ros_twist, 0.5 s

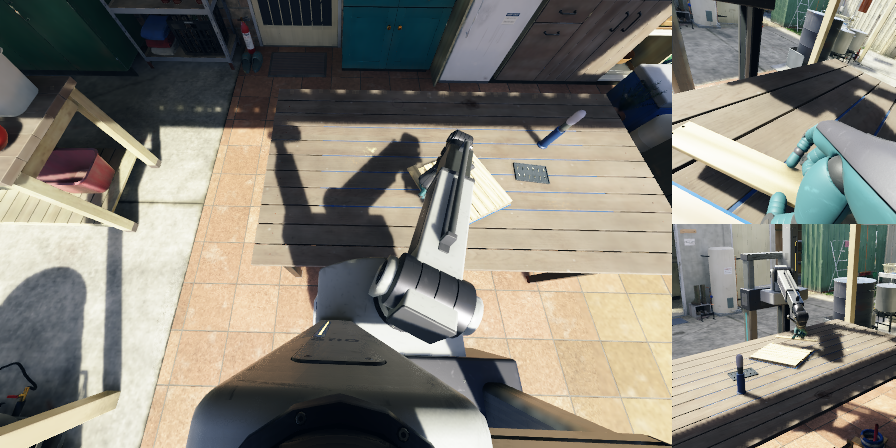R 469 -209 51, -29 -26 -92, -44 89 -11, 13, tips 17 24 104, 17 72 105, 7 33 70, -8 29 64, -17 31 57. Base. Camera 10 172 884, 36 1 -93, 3 -100 0

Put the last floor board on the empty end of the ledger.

twist: {linear: {x: 0.047, y: -0.098, z: -0.027}, angular: {x: -0.15, y: 0.05, z: -0.02}}
gripper: {position: 0.000}
thumb: {thumb_x: -0.003, thumb_y: 0.000, thumb_z: 0.002}
index: {index_x: 0.002, index_y: -0.002, index_z: -0.001}
middle: {middle_x: 0.000, middle_y: 0.000, middle_z: 0.000}
ring: {ring_x: 0.000, ring_y: 0.000, ring_z: 0.000}
little: {little_x: 0.000, little_y: 0.000, little_z: 0.000}
cmd_vel: {linear: {x: 0.000, y: 0.000}, angular: {z: 0.000}}
